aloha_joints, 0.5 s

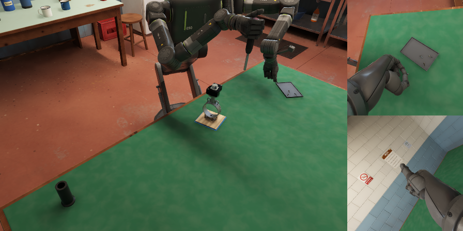R joints 71 5 -48 99 -9 -62 135, 610 87 473, 59 81 7, 80 -59 12, 0, tips 66 95 80, 22 41 71, 5 37 67, -11 36 67, -29 47 73. L joints 107 50 -122 106 80 -83 -154, 471 327 69, 51 -1 -86, 69 -59 42, 0, tips 18 -40 106, 19 -53 109, 7 -44 68, -10 -42 60, -21 -41 55. Torso joints 247. Base. Camera 1429 -578 835, -73 24 -64, 31 95 0
[1.864, 0.878, -2.134, 1.854, 1.388, -1.448, -2.688, 0.00, 0.018, -0.040, 0.106, 0.019, -0.053, 0.109, 0.007, -0.044, 0.068, -0.010, -0.042, 0.060, -0.021, -0.041, 0.055, 1.236, 0.081, -0.832, 1.726, -0.157, -1.083, 2.358, 0.00, 0.066, 0.095, 0.080, 0.022, 0.041, 0.071, 0.005, 0.037, 0.067, -0.011, 0.036, 0.067, -0.029, 0.047, 0.073, 0.247, 0.000, 0.000, 0.000]

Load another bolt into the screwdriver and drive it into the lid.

[1.854, 0.960, -2.141, 2.063, 1.020, -1.254, -2.651, 0.00, 0.018, -0.043, 0.105, 0.019, -0.051, 0.108, 0.007, -0.043, 0.067, -0.010, -0.042, 0.060, -0.021, -0.041, 0.055, 1.240, 0.080, -0.833, 1.725, -0.151, -1.087, 2.353, 0.00, 0.064, 0.096, 0.080, 0.023, 0.042, 0.067, 0.005, 0.039, 0.063, -0.011, 0.038, 0.063, -0.029, 0.047, 0.073, 0.247, 0.000, 0.000, 0.000]
